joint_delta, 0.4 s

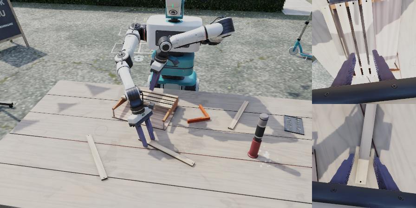R joints 77 4 -76 31 -95 70 139, 671 -51 15, 15 31 -94, 90 -44 0, 50. L joints 118 8 -110 95 -56 62 153, 389 -73 170, -6 -23 -97, 98 -21 -1, 44. Torso joints 289. Base. Camera 1596 128 875, -82 -13 -56, -16 99 0

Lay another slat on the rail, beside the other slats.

R499499500499500499499465 L500500500499500500500500
